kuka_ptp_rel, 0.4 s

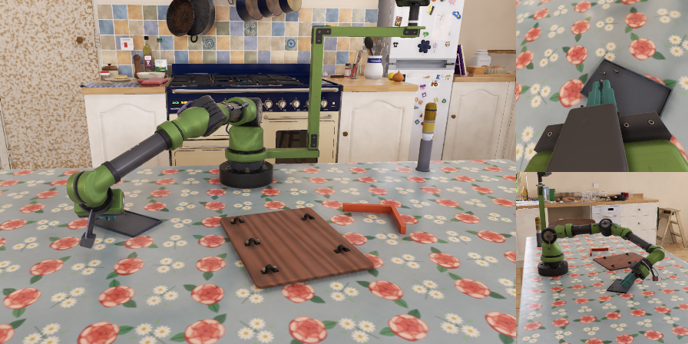R joints 17 79 -47 48 -130 -124 -10, 307 -349 28, -80 -7 -59, -9 100 0, 6. Camera 1259 -83 433, -95 9 -31, 9 100 1

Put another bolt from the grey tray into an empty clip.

PTP_REL {A1 -3.11, A2 -6.10, A3 -0.95, A4 4.64, A5 -0.99, A6 -0.09, A7 -3.47}
GRIP(0.1)
